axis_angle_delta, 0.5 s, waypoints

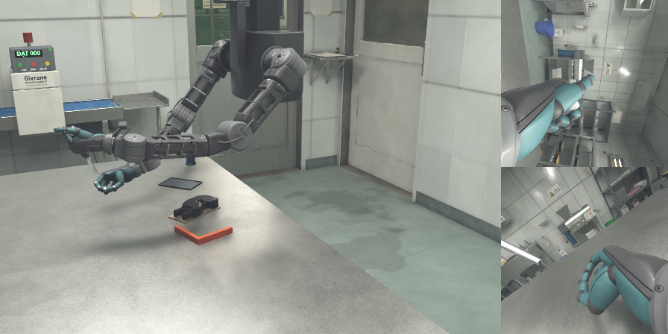R 686 82 73, 55 74 -40, 80 -60 -3, 0, tips 20 40 106, 21 54 108, 7 45 62, -10 43 56. L 807 158 344, 36 -77 52, -91 -17 38, 0, tips 67 -94 80, 21 -34 70, 5 -30 60, -11 -29 56. Base. Camera 1125 1814 700, -48 -82 -30, -86 51 -1

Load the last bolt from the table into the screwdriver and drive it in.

right position: 0.0 -0.1 0.0; thumb: 0.1 1.2 -0.8; index: 0.0 -1.0 -0.6; middle: 0.0 0.0 0.0; ring: 0.0 0.0 0.1
left position: 0.1 0.0 0.0; rotation: 0.87 -0.48 0.15 0.3; thumb: -0.2 -0.2 0.0; index: 0.0 -0.1 -0.4; middle: 0.0 -0.3 -0.3; ring: 0.0 -0.2 -0.3
base: 0.0 0.0 0.0
